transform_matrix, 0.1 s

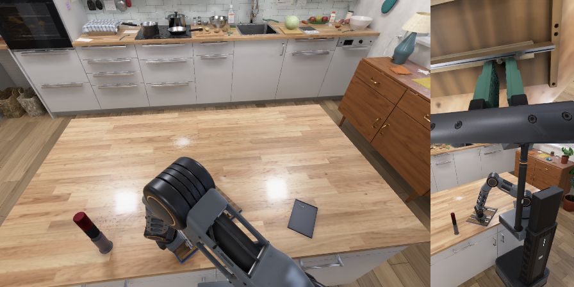R 361 279 24, 15 -19 -97, -80 -60 0, 13. Base. Camera 23 161 829, 73 -5 -68, -7 -100 0
matrix: 0.585 -0.798 0.146 0.361 -0.774 -0.603 -0.193 0.279 0.242 0.000 -0.970 0.024; gripper: 0.013
base: 0.000 0.000 0.000

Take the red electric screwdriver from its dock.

matrix: 0.585 -0.798 0.146 0.359 -0.774 -0.603 -0.193 0.282 0.242 0.000 -0.970 0.034
